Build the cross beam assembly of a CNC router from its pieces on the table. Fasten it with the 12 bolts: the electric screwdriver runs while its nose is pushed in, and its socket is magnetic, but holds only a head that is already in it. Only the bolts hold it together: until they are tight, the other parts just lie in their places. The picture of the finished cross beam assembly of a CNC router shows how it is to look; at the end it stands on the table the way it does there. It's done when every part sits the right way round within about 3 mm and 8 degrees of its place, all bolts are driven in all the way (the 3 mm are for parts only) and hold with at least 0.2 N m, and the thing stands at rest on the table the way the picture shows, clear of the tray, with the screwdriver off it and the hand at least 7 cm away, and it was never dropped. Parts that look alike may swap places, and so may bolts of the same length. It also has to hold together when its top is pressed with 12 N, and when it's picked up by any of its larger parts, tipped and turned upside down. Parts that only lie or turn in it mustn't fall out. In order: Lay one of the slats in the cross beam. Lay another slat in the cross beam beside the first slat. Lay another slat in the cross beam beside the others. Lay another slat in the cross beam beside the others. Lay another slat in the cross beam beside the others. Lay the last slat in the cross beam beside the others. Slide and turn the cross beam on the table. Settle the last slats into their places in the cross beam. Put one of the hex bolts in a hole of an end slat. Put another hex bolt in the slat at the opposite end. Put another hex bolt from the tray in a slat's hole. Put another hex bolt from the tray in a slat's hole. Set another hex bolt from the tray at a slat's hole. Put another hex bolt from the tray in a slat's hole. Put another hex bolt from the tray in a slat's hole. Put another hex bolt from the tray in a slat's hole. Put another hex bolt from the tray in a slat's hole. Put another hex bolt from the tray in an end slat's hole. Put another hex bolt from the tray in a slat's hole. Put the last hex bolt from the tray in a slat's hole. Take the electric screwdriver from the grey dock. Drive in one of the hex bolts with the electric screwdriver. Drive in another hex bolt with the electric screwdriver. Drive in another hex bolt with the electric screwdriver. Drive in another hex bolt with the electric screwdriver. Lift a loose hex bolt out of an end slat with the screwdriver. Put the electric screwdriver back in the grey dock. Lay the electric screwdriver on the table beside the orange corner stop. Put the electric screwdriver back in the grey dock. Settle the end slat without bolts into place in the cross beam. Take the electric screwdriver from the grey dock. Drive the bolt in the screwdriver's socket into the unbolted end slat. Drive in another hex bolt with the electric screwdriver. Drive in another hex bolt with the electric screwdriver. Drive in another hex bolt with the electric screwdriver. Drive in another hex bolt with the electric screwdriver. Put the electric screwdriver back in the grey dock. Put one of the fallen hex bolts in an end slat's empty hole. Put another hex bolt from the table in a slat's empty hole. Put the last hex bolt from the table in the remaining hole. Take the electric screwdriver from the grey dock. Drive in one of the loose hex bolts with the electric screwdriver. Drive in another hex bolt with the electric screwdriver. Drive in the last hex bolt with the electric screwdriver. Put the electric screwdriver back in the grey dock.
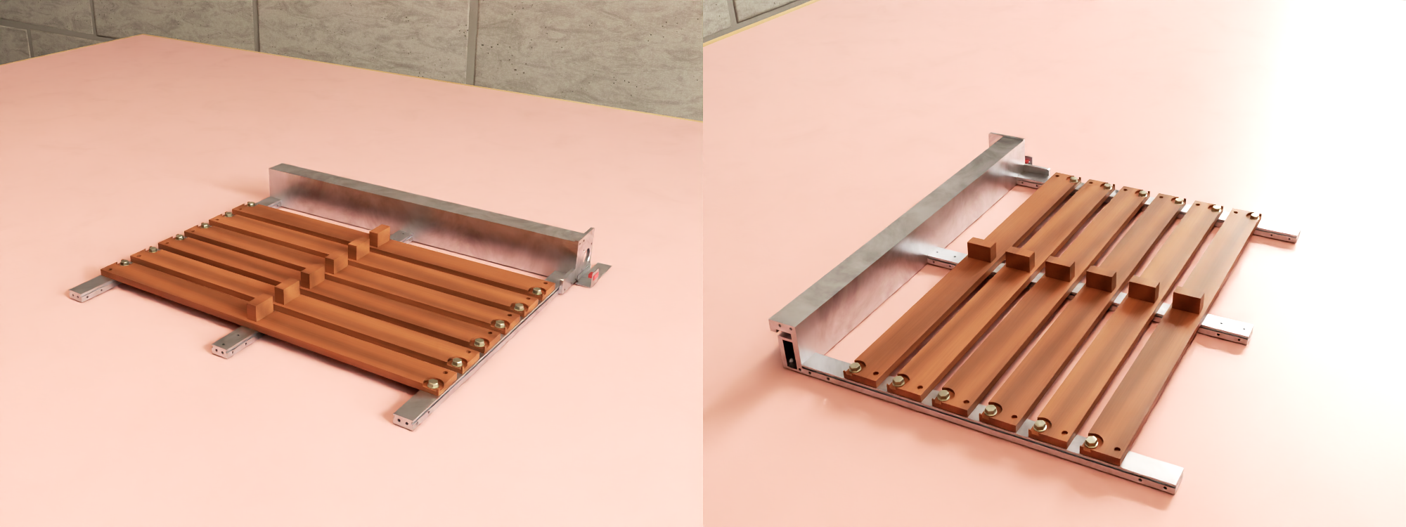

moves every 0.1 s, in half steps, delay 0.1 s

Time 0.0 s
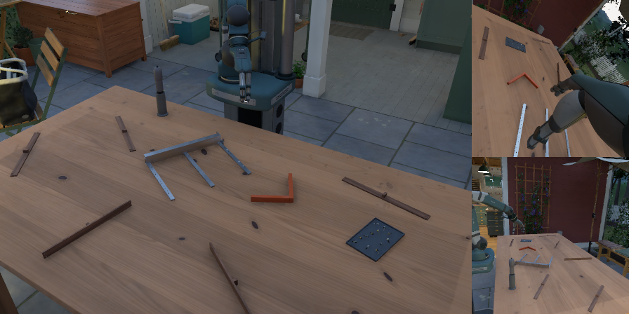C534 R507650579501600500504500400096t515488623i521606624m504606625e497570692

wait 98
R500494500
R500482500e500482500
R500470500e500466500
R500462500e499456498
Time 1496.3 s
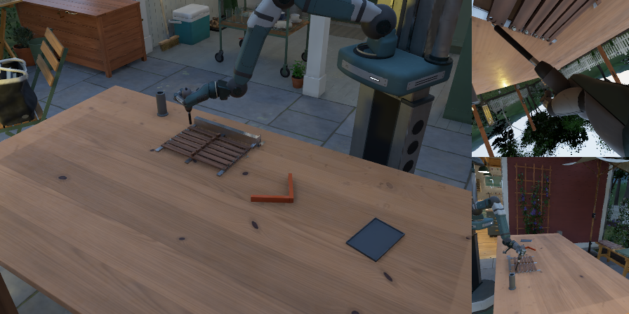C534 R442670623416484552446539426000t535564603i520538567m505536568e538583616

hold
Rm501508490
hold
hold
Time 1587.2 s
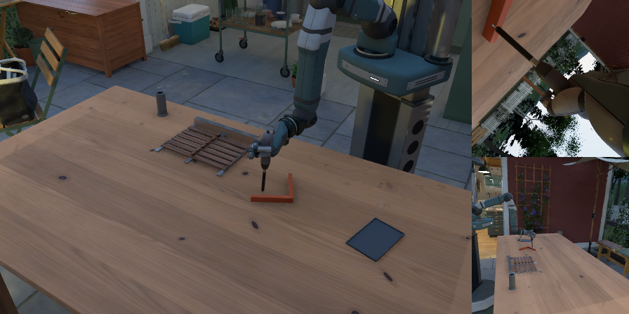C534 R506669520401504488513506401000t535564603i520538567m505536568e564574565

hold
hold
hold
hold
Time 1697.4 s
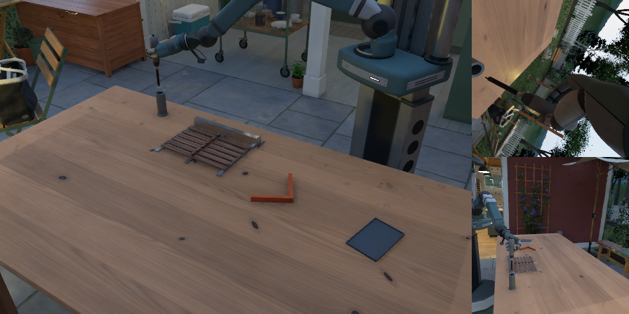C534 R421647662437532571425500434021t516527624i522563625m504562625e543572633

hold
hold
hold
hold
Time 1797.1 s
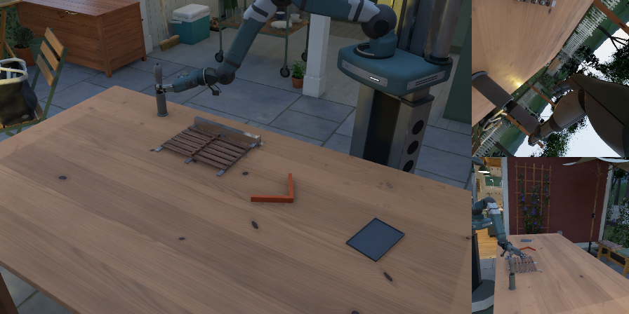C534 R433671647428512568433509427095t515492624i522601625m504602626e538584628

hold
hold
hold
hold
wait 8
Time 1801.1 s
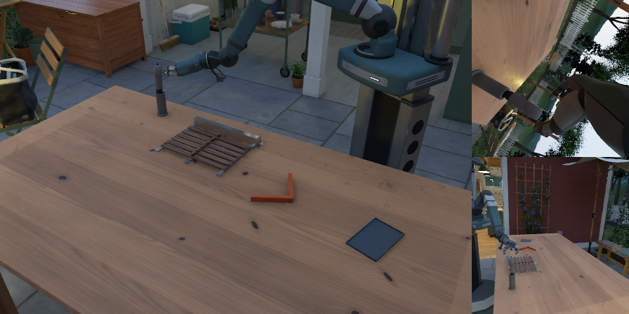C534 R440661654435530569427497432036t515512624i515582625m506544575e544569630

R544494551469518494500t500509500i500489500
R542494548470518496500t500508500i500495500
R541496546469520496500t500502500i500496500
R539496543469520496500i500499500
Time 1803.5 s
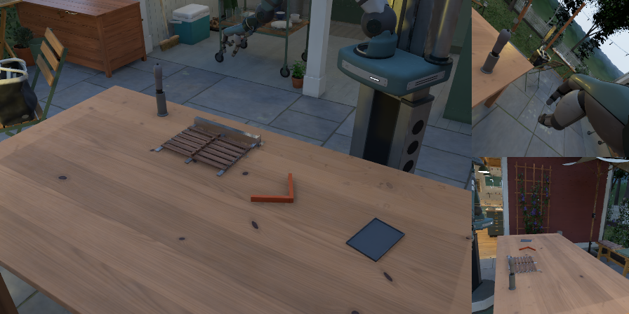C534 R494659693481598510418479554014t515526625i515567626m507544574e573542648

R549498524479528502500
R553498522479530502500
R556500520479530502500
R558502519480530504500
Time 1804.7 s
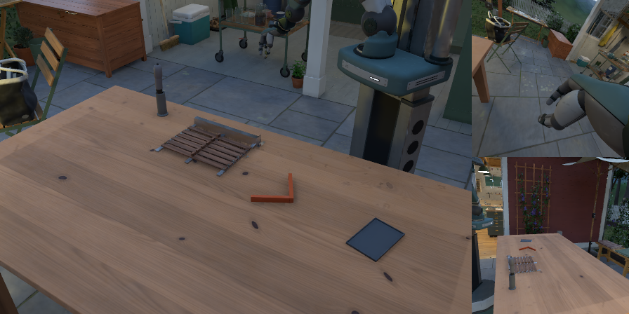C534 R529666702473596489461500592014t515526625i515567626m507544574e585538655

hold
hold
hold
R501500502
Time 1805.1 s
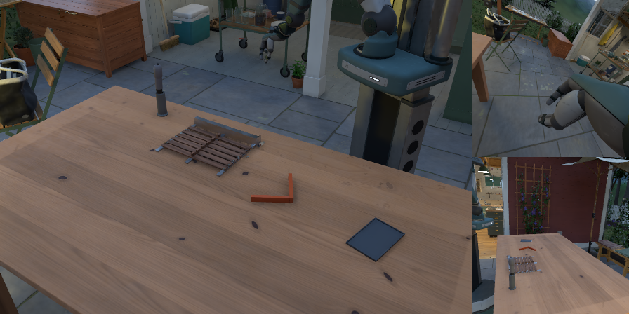C534 R530670702473596489461499592014t515526625i515567626m507544574e583540657

B501500501
R497500495500498500500 B503500508
R490500485500496500500 B507500520
R480500475500492500500 B511500533
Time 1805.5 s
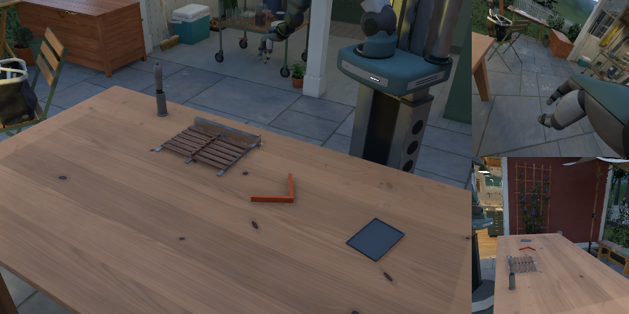C534 R527670700474596488458500591014t515526625i515567626m507544574e582540656

R475500466500490500500 B516501544
R476500460500490500500 B520501554
R480498463500490500500 B523501561
R484498466500492500500 B524501567
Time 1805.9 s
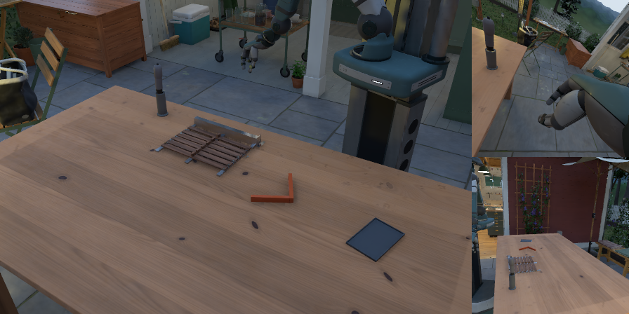C534 R508670671477596483440500580014t515526625i515567626m507544574e572540643

R488500470500494500500 B526502573
R491500475500494500500 B527502576
R494500480500496500500 B528502575
R498500492 B527502572
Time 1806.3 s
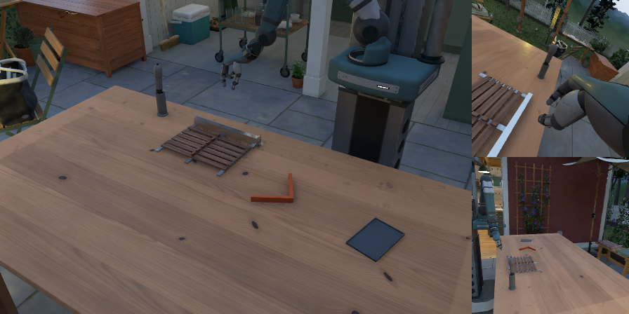C534 R491670630482596478421500561014t515526625i515567626m507544574e560540620

R501500502 B526502570
R502500508500502500500 B523502564
R501500515500504500500 B520501556
R500498525500506500500 B517501546
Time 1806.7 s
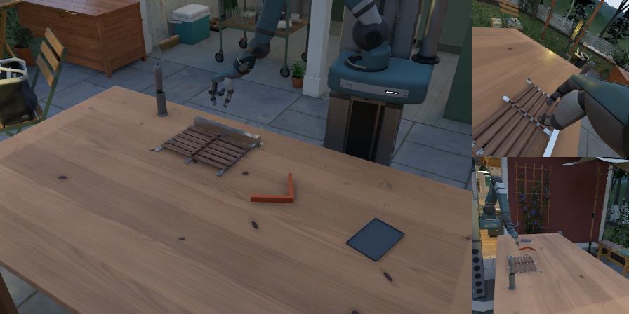C534 R485670594487596475410500544014t515526625i515567626m507544574e554540597

R500498534500508500500 B513501536
R499500539500510500500 B509501524
R498500542500510500500 B504500512
R497500545500510500500
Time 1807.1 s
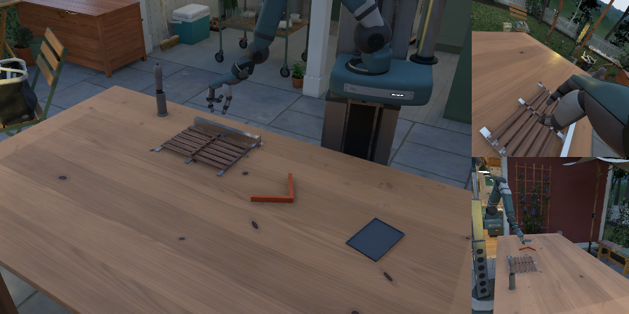C534 R484670585488596474409500541014t515526625i515567626m507544574e553540588

R499500539500508500500
R499500528500506500500
R499500514
R500500509500502500500
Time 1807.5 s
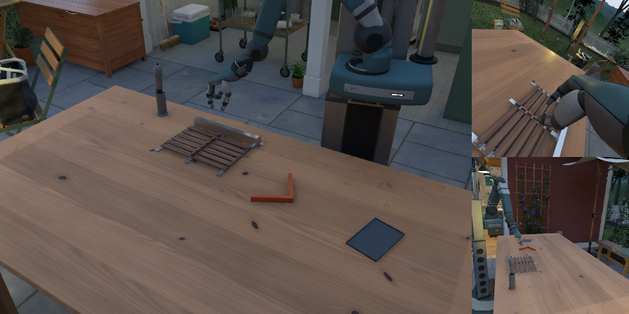C534 R483670592487596475411500546014t515526625i515567626m507544574e553540591

hold
hold
hold
hold
hold
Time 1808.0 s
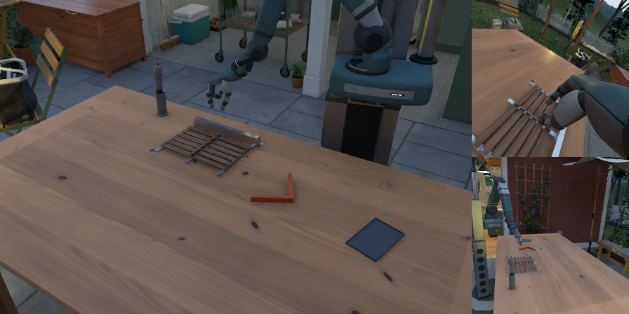C534 R483670592487596475411500546014t515526625i515567626m507544574e553540591

hold
R500500509500502500500
R503500526500506500500
R505498547500512500500
R508498566500516500500
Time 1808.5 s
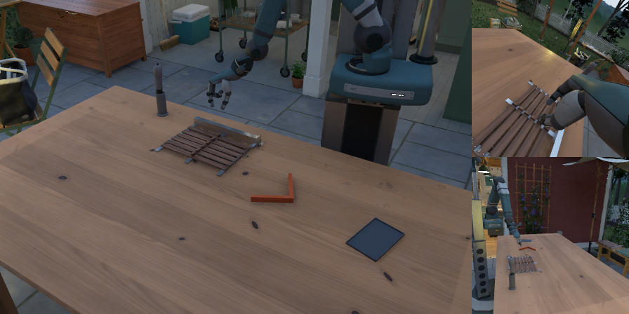C534 R483670595486596475412500548014t515526625i515567626m507544574e553540592

R510504578500518500500
R512516585500520500500
R513538575500516500500
R510564549502510499500
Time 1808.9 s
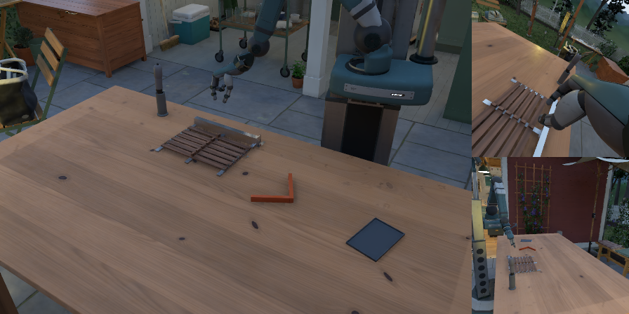C534 R485671610483596476419500559014t515526625i515567626m507544574e553541599

R507580526
R504580512
R501568506
R500556504
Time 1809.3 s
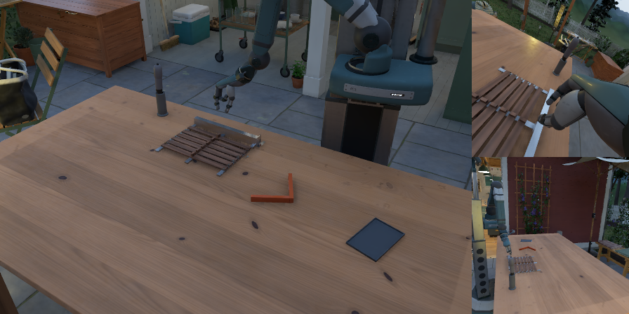C534 R486687617482596478422500563014t515526625i515567626m507544574e543553606

R501544502
R502534499
R500522500
R501510502
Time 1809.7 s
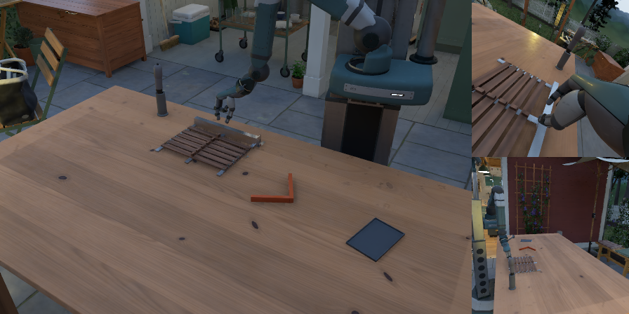C534 R486697617482596478422500563014t515526625i515567626m507544574e537561608

hold
hold
hold
hold
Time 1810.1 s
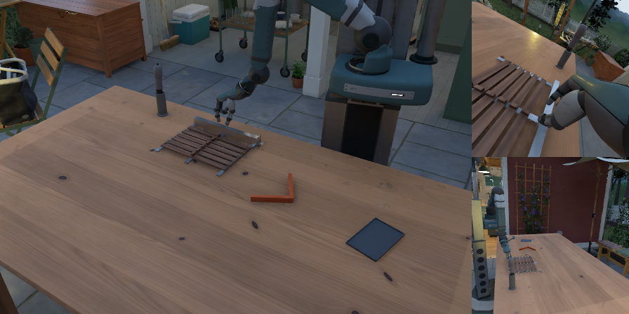C534 R487699617482596478422500563014t515526625i515567626m507544574e537563608

hold
hold
hold
hold
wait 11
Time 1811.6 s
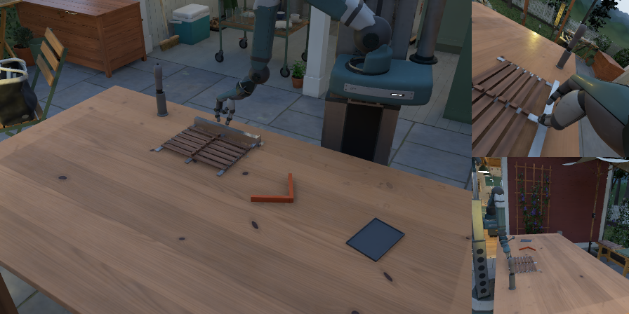C534 R487699617482596478422500563014t515526625i515567626m507544574e537563608

hold
hold
hold
hold
hold
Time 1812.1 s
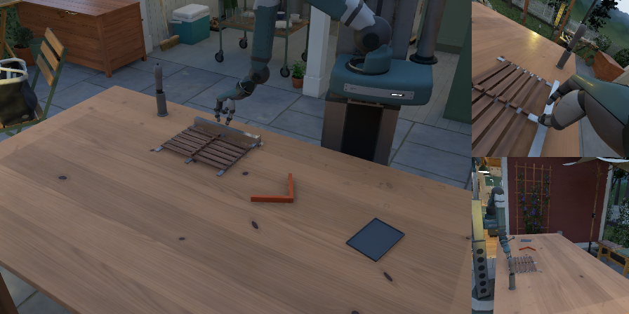C534 R487699617482596478422500563014t515526625i515567626m507544574e537563608

hold
hold
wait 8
Rt500502500i500498500
R495502491
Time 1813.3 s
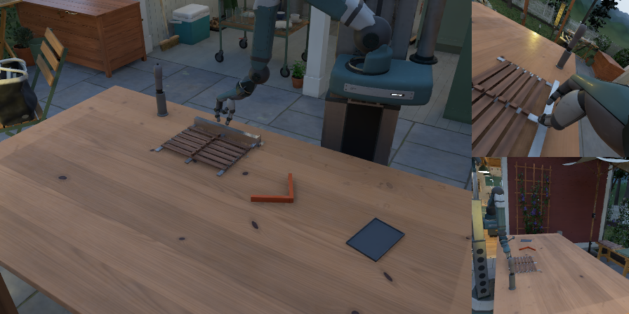C534 R487699617482596478422500563014t515526625i515567626m507544574e537563608

R490508481498496501500
R487514471498494501500
R485518463499492503500
R487524468
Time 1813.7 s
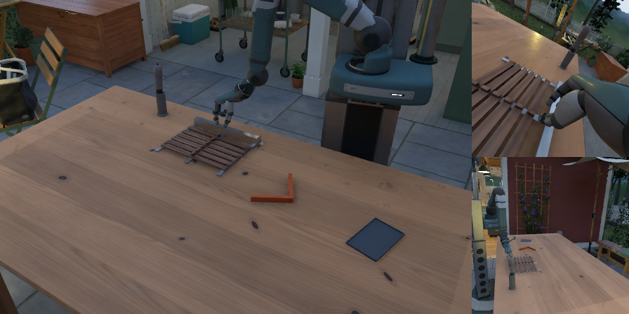C534 R485700614483596477421500561011t515528625i515565626m507544574e535564606

R491528480500496500500
R495528491
R497524495500498500500
R501516497
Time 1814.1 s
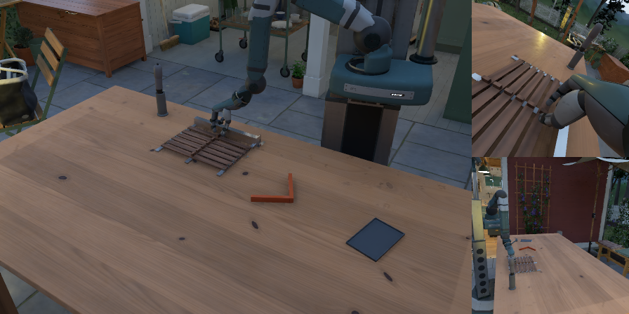C534 R483706609483596476419500558011t515528625i515565626m507544574e531570604

hold
R500500500
Rt500505500i500494500
hold
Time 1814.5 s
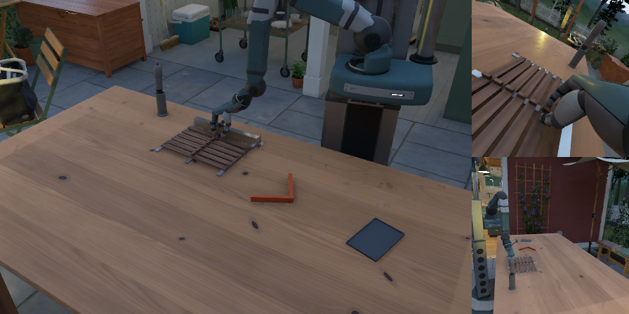C534 R483708609483596476418500558011t515528625i515565626m507544574e530572604

Rt500505500i501493500
Rt500505500i501493500
Rt500505500i501493500
Rt500505500i501493499
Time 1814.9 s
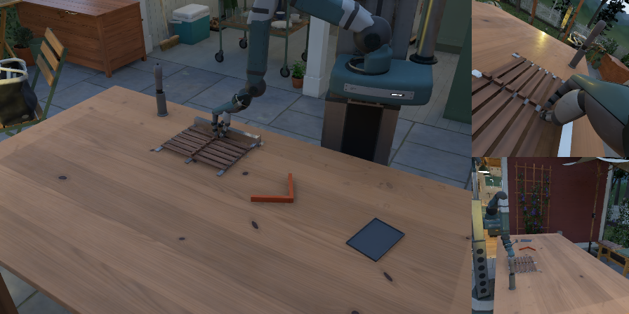C534 R483708609483596476418500558000t515535625i516557626m507544574e530572604

Rt500502499i501496498
Rt500506498i501493497m500500499
Rt500509497i501491497m500500497
Rt501509497
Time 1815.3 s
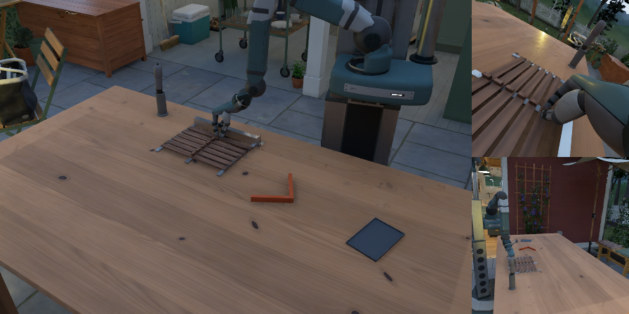C534 R483708609483596476418500558000t515536625i516554626m507544573e530572604

Rm500500497
Rm500500497
Rm500500497
Rm500500497
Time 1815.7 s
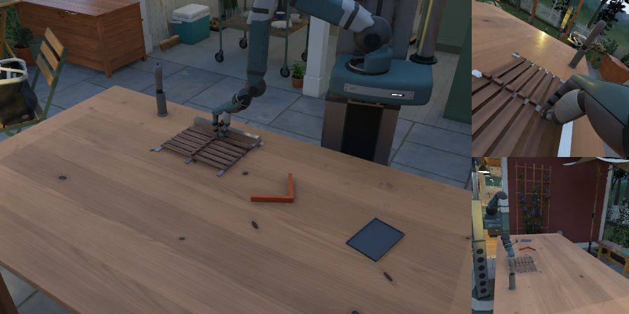C534 R483708609483596476418500558000t515536624i516554626m507544569e530572604

Rm500500497
Rm500500497
Rm500500497
R500498500m500500497
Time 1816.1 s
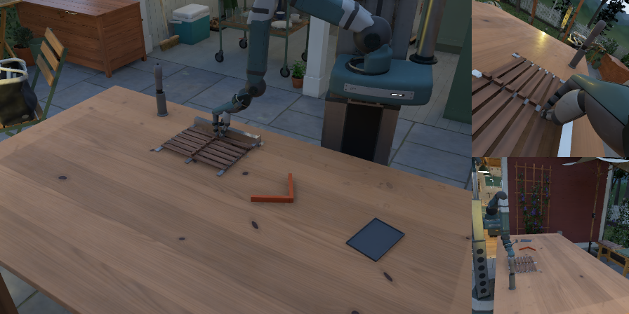C534 R483708609483596476418500558000t515536624i516554626m507544565e530572604

R499496498m500501498
R499492498
R500490500m500501499
R502484499
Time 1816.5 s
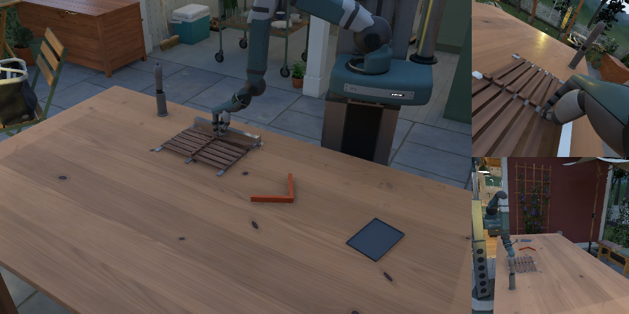C534 R482707609483596476418500558000t515536624i516554626m507545563e531571604

R502476499
R500478500
R500486500
R498492501
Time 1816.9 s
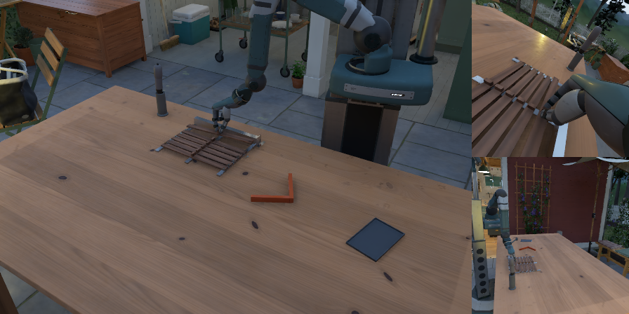C534 R483703609483596476418500558000t515536624i516554626m507545563e533567603

hold
hold
hold
hold
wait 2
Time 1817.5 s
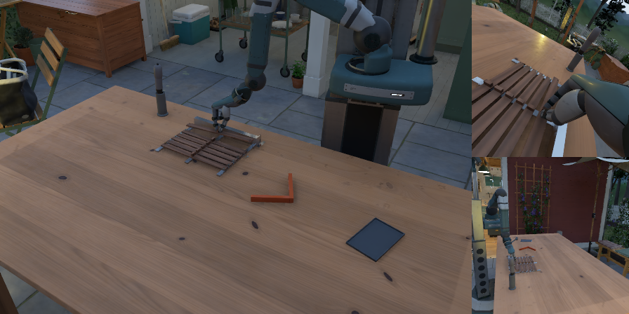C534 R482702609483596476418500558000t515536624i516554626m507545563e533566603

hold
hold
Rt502508498
hold
hold
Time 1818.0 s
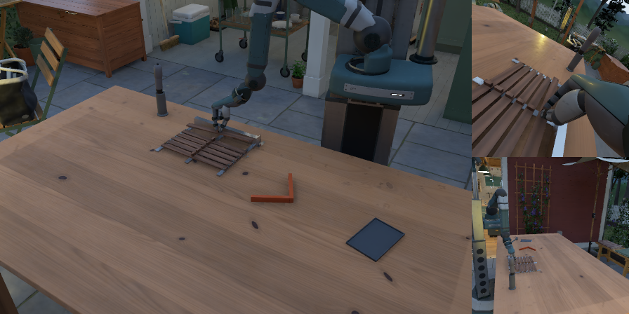C534 R482702609483596476418500558000t515536624i516554626m507545563e533566603

hold
hold
hold
hold
hold
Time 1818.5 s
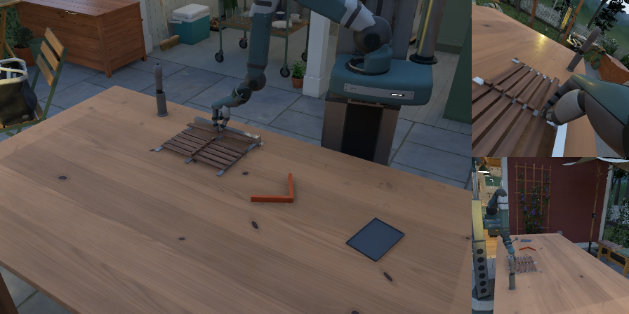C534 R482702609483596476418500558000t515536624i516554626m507545563e533566603

hold
hold
hold
hold
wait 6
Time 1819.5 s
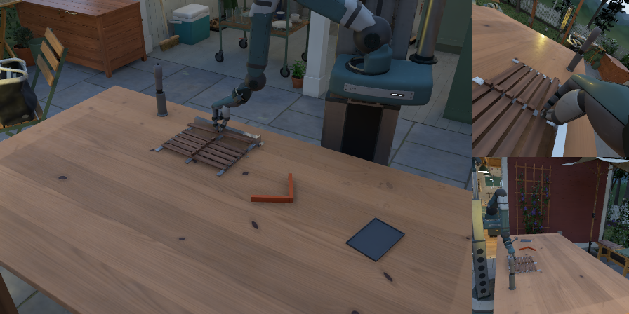C534 R482702609483596476418500558000t515536624i516554626m507545563e533566603

hold
R500502500499502503500
R496510502496508509500
R496516505494510510500
R497516504497506506500
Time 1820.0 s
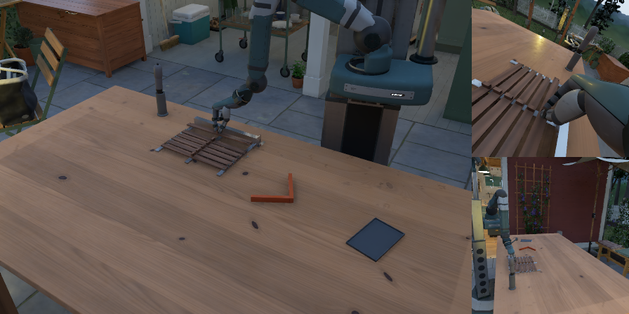C534 R482703609478594475420498561000t515536624i516554626m507545563e532568604

R501512502499502503500
R500506500
R500502500
hold
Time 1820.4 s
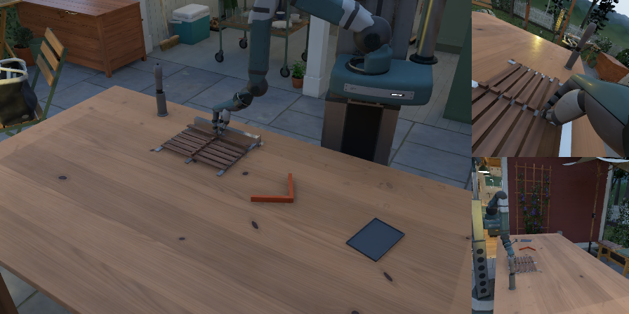C534 R481706609476594474422497562000t515536624i516554626m507545563e531571604

hold
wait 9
Rt501508497
hold
hold
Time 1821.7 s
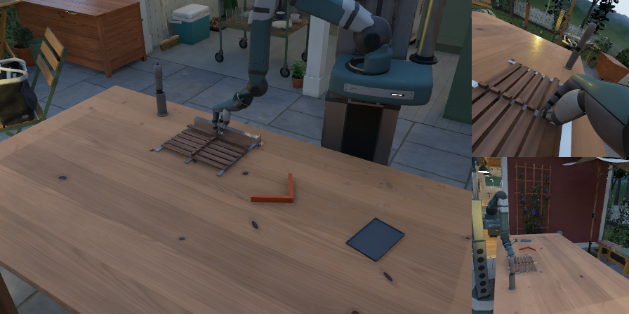C534 R482706609476594474422497562000t515536624i516554626m507545563e531571604

hold
Rt501508498
hold
R499504498
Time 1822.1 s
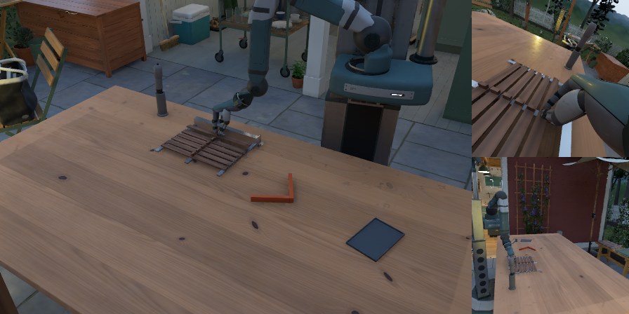C534 R482706609476594474422497562000t515536624i516554626m507545563e531571604

R498508496498500501500
R498510496
R499508498
hold
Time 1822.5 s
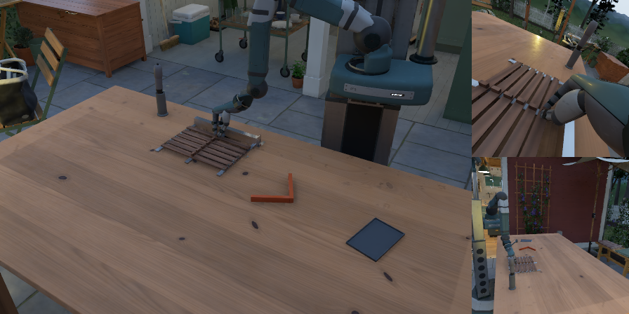C534 R481707609476593474422497562000t515536624i516554626m507545563e530573604

R500502500
R500502500
R500500500502498499500
R501500502504496498500
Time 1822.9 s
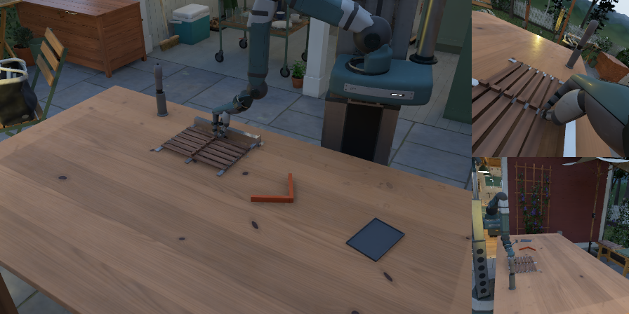C534 R481708609476593474422497562000t515536624i516554626m507545563e530573604

R502500504
R502500504502498499500
R503502501501500502500
R502504499502500504500
